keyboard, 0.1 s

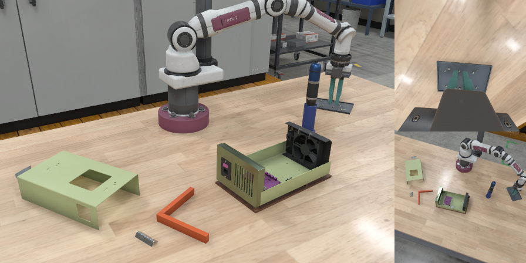R 491 552 1375, 0 100 0, -89 0 46, 12. Camera 583, 0 44 90, 100 0 0

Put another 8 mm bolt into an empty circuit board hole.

> f3
